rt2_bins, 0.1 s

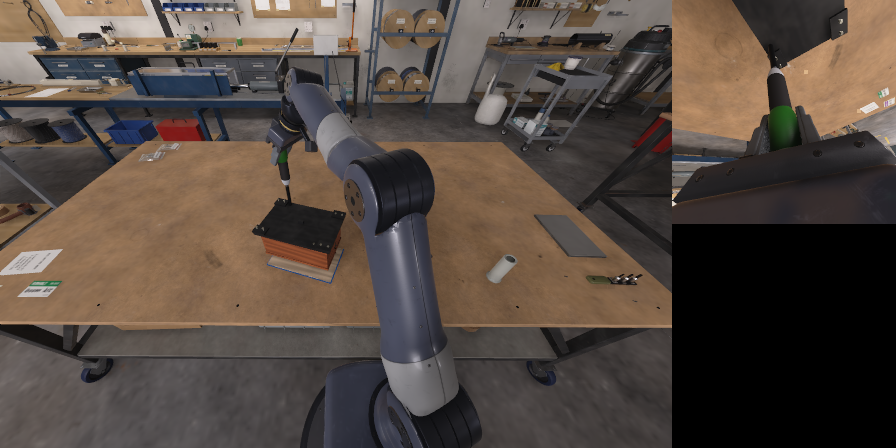R 623 319 366, 25 44 -86, -87 50 0, 35. Base. Head 0 45. Camera 22 154 698, 70 0 -71, 0 -100 0

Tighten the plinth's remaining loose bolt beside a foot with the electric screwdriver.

0 128 128 128 128 128 128 254 128 128 128 128 128
